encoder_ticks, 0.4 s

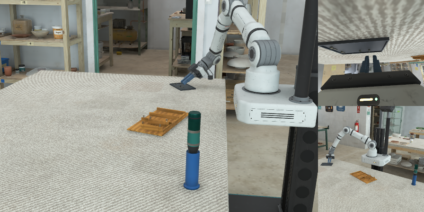R joints 69 59 90 63 65 33, 424 -456 799, 71 41 -58, -51 86 -1, 11. Torso joints 480. Base. Camera 301 1738 1335, 11 -95 -30, -99 -12 1
2836,2717,3074,2764,2785,2428,11,480,0,0,2048

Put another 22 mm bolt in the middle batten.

2840,2727,3069,2771,2780,2433,11,480,0,0,2048
